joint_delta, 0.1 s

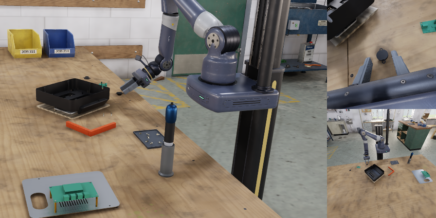R joints 69 67 108 111 53 6, 358 -318 26, 82 -6 -58, -7 -100 0, 44. Torso joints 528. Base. Camera 1028 1602 664, -39 -86 -33, -92 39 8

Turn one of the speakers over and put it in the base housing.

R499499501501500501503 B500500500
